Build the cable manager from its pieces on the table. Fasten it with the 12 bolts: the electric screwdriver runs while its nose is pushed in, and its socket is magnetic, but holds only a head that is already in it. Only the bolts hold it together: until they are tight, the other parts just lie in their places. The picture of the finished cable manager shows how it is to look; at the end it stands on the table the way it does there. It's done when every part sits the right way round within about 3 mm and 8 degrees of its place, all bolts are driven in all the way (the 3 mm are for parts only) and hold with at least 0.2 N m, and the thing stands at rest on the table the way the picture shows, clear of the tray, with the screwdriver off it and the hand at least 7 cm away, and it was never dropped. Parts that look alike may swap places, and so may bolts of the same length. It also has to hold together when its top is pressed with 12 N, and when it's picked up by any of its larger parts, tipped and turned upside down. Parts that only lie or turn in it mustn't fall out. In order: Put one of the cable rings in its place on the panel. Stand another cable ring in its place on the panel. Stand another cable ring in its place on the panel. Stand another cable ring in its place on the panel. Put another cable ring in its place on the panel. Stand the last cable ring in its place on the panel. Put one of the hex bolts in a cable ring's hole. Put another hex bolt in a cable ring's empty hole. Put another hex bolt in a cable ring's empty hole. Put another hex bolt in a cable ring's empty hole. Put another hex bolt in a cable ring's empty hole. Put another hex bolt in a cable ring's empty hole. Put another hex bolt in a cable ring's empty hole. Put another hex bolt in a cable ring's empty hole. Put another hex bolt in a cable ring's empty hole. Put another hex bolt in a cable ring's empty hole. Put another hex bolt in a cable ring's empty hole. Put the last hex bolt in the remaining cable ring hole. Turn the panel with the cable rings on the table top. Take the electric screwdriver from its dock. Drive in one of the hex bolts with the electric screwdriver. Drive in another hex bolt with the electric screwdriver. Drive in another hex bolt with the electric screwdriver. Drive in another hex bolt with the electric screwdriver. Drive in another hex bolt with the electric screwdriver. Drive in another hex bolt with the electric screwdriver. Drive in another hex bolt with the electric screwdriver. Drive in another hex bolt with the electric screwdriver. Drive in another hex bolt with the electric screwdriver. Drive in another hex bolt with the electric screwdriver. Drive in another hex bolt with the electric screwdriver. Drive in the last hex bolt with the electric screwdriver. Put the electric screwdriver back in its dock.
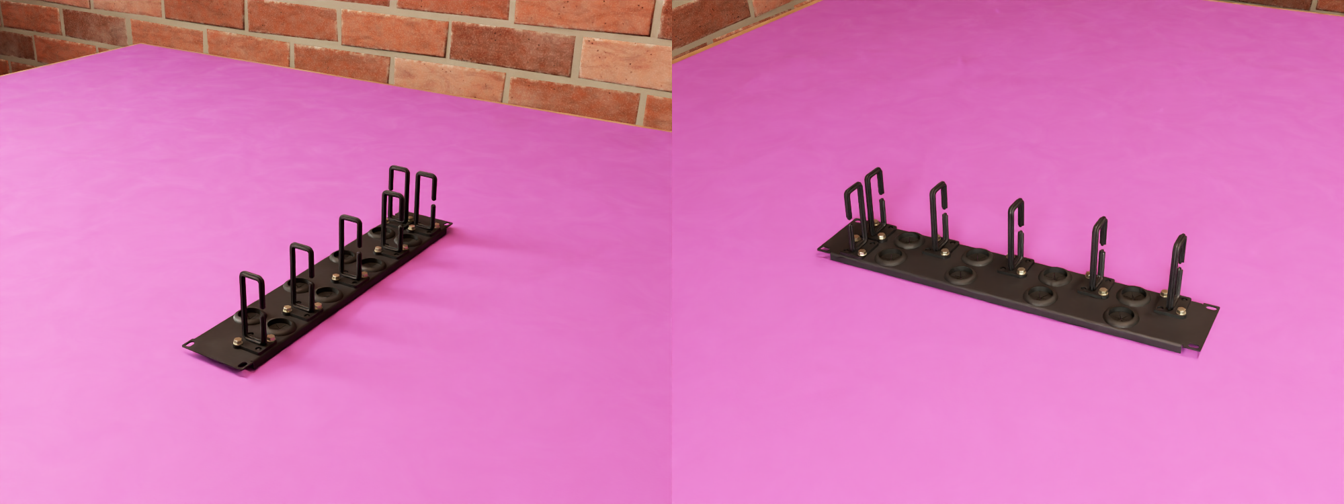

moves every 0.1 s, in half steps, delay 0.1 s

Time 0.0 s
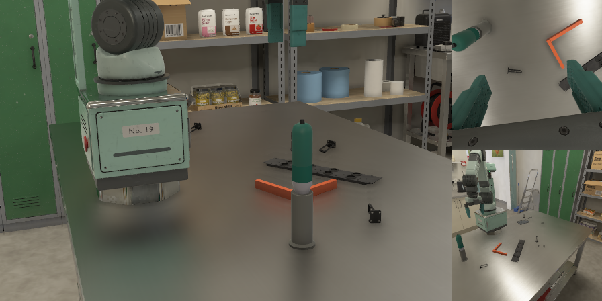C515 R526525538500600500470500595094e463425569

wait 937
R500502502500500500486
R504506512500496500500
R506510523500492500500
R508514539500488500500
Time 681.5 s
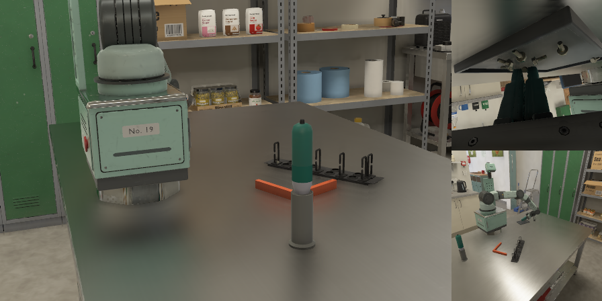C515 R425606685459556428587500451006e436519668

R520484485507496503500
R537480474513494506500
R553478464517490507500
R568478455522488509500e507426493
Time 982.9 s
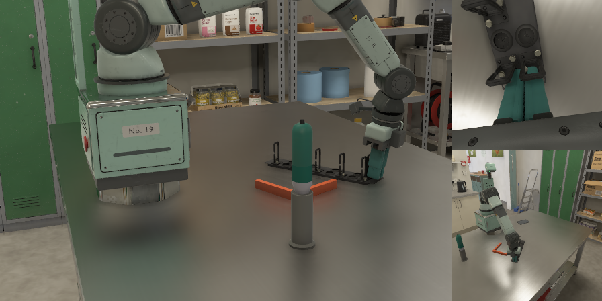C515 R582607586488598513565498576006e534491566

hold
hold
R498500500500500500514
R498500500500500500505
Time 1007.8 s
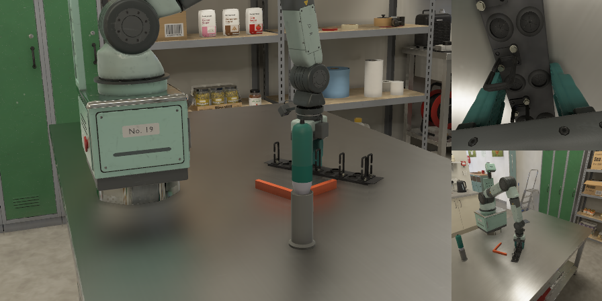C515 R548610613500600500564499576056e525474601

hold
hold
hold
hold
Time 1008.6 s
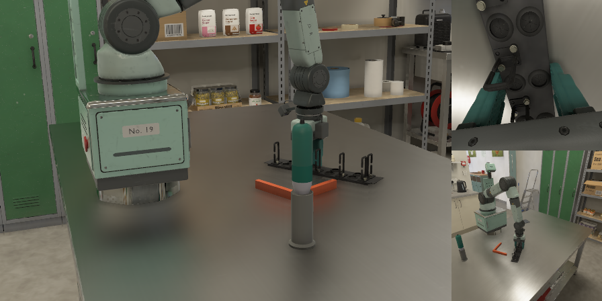C515 R548610613500600500564499576056e525474601

hold
hold
hold
hold
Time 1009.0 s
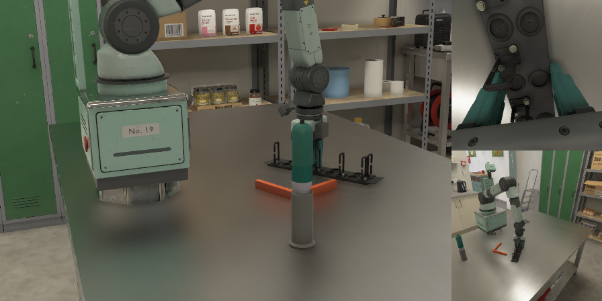C515 R548610613500600500564499576056e525474601

hold
hold
hold
hold
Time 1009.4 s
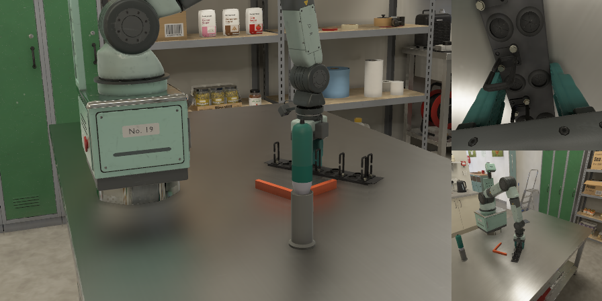C515 R548610613500600500564499577056e525474601

hold
hold
hold
hold
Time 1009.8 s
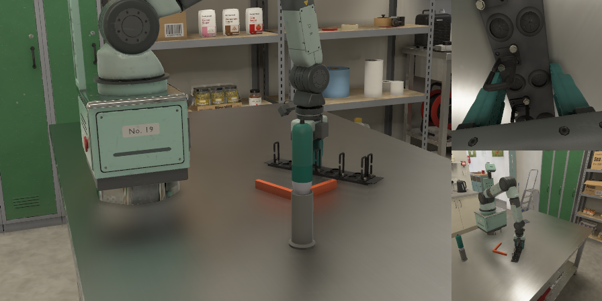C515 R548610613500600500564499576056e525474601

hold
hold
hold
hold
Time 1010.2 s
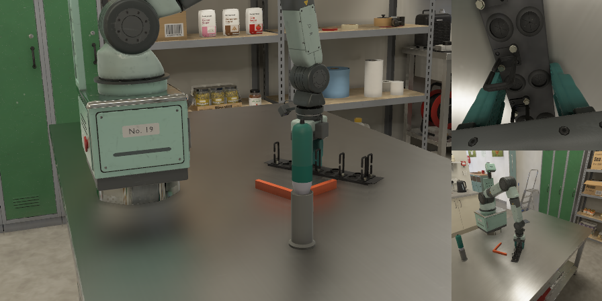C515 R548610613500600500564499576056e525474601

hold
hold
hold
hold
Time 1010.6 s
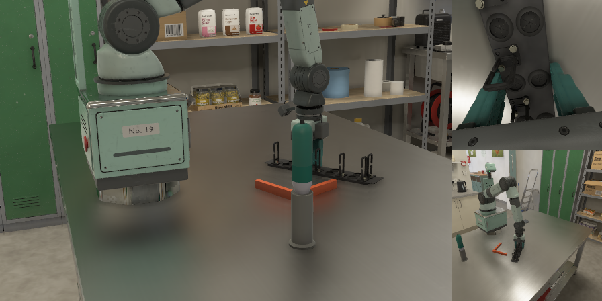C515 R548610613500600500564499576056e525474601

hold
hold
hold
hold
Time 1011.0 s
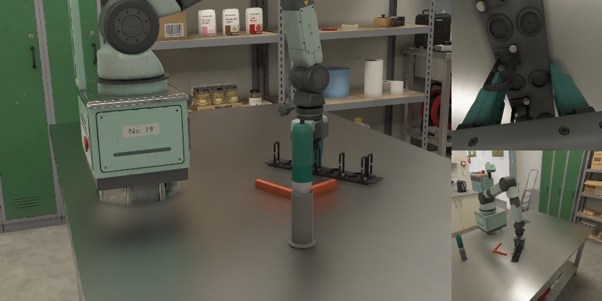C515 R548610613500600500564499576056e525474601

hold
hold
hold
R500502502500504500500
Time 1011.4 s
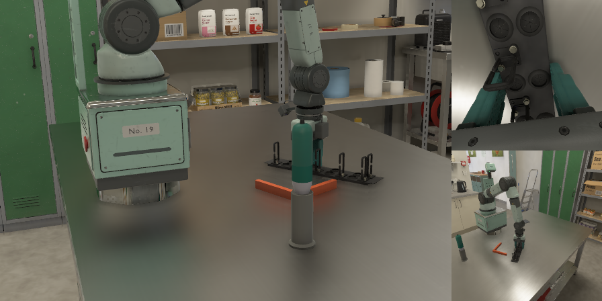C515 R548610613500600500564499576056e525474601

R503500510500510500500
R507498519500518500500
R510498529500528502500e498506514
R514500536500536500500
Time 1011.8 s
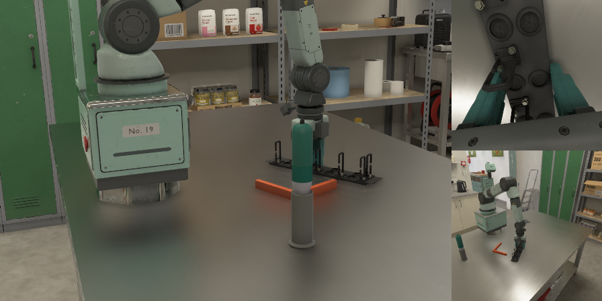C515 R549610616500600500571500570056e525475604

R515500544500542500500
R515498548500546500500
R516498552500548500500
R518498554500548500500
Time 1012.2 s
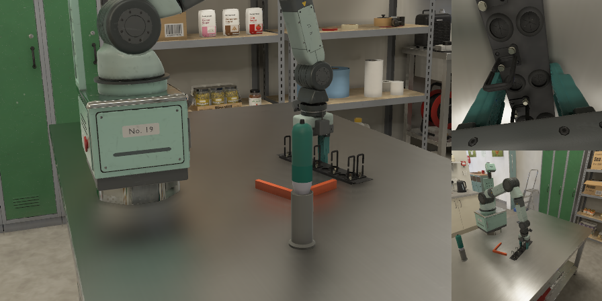C515 R552610626500600500590500543056e522477612

R519498548500548500500
R518498536500548498500e492512528
R519498517500550498500
R519498493500550500500
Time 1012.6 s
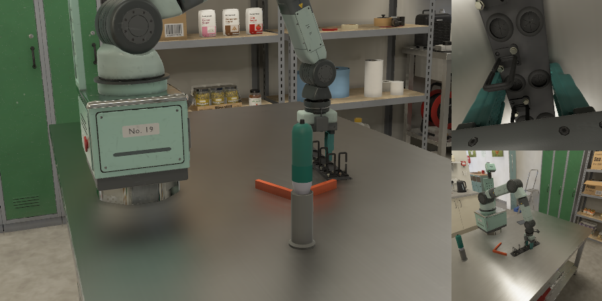C515 R556610635500600500600500507056e520480619

R519498467500548500500
R518500447500548500500
R518500433500550500500
R517498427500550500500
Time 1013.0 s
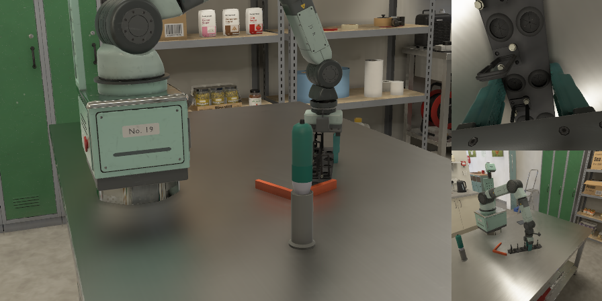C515 R561610627500600500595500470056e522480615

R518498429500548500500
R518500433498546500500
R515498437498542500500
R511496442500536500500
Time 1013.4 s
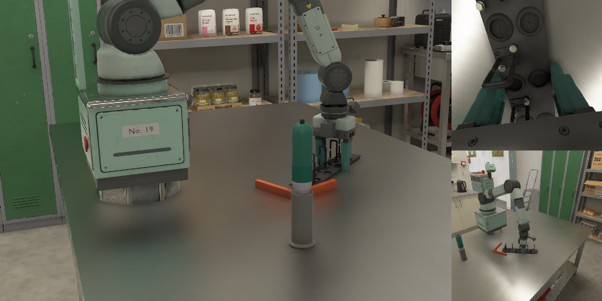C515 R564610614500600500581500441056e525480610

R508498448500528500500
R505500453498520500500
R503500463498510500500
R500500472
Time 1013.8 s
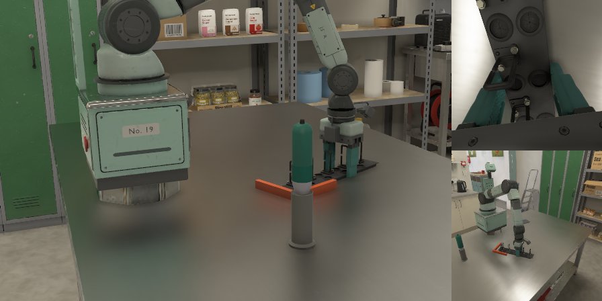C515 R566610602500600500565500424056e527480604

R499500482
R498498486
R496498488
R497498490500498500500
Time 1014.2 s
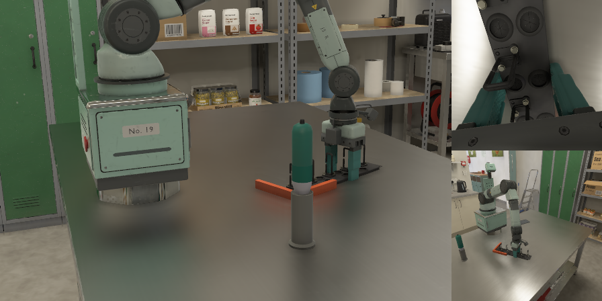C515 R566610597500600500564500423056e528479601

R497500494
R497498494
hold
hold
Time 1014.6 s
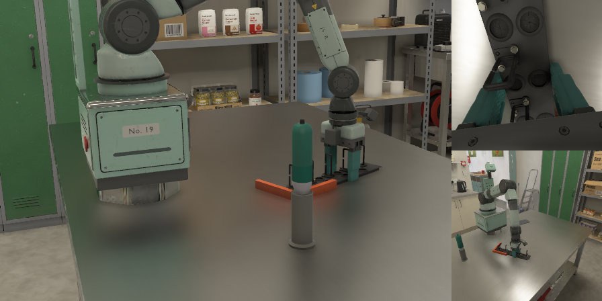C515 R565610596501600500564500423056e528479599

R495500495
hold
hold
hold
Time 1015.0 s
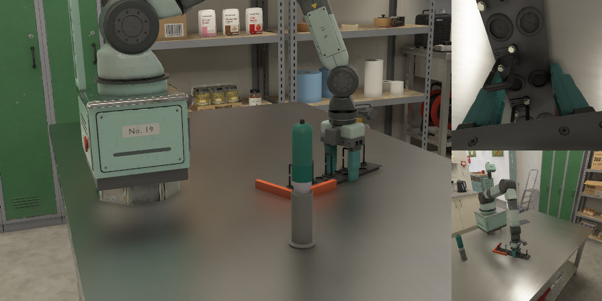C515 R565610596501600500564500423056e528478599

hold
hold
hold
hold
